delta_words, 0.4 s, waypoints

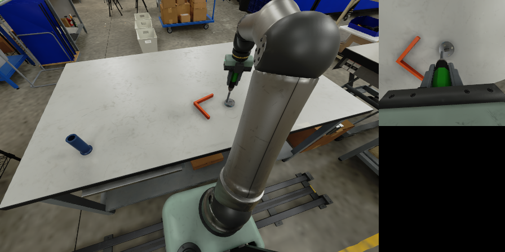R 204 404 564, 1 100 2, 99 0 -11, 27. Base. Camera 550, 0 80 60, 100 0 0

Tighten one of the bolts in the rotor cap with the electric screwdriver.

R left 68 up 2 near 21 tipaway 0 close 27 B500500500
